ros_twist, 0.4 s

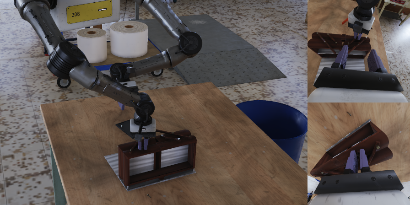R 508 -22 181, 0 0 -100, -54 -84 0, 10. L 351 25 274, 90 -26 -36, -27 -96 0, 54. Base. Camera 1778 -906 1174, -71 52 -46, 58 81 2

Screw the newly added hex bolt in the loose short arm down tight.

right_twist: {linear: {x: 0.000, y: 0.001, z: -0.003}, angular: {x: 0.00, y: 0.00, z: 2.24}}
right_gripper: {position: 0.010}
left_twist: {linear: {x: 0.000, y: 0.000, z: 0.000}, angular: {x: 0.00, y: 0.00, z: 0.00}}
left_gripper: {position: 0.054}
cmd_vel: {linear: {x: 0.000, y: 0.000}, angular: {z: 0.000}}
